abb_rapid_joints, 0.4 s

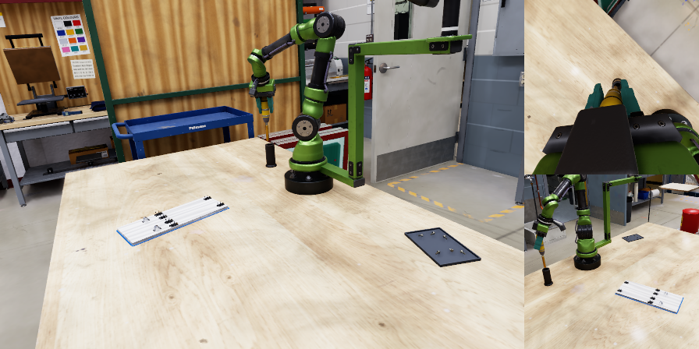R joints 40 -19 -30 127 -54 71 54, 0 -306 238, -24 -33 -91, -79 61 -1, 33. Camera 621 1013 473, -38 -86 -33, -90 43 -8
MoveAbsJ [40.2,-19.5,-29.6,127.4,-54.3,70.8,53.7], vmax, fine, tool0;
g_MoveTo 33.3;

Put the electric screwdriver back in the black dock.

MoveAbsJ [40.8,-19.5,-30.3,130.3,-54.4,67.5,56.1], vmax, fine, tool0;
g_MoveTo 0.0;
